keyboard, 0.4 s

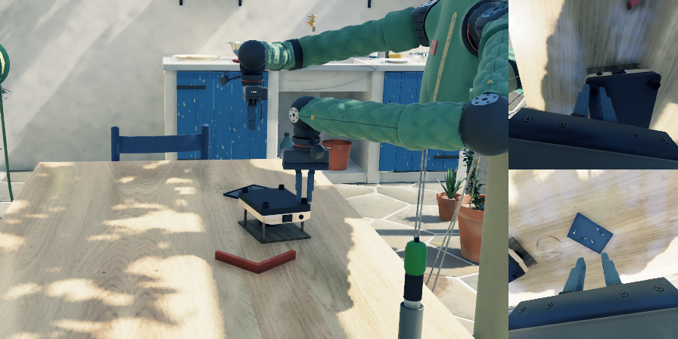R -2 382 2149, 0 100 0, -9 0 100, 29. L 132 487 1735, 0 100 0, -100 0 -3, 15. Camera 593, 0 24 97, 100 -2 0

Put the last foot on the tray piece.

L> a1 f2 x3
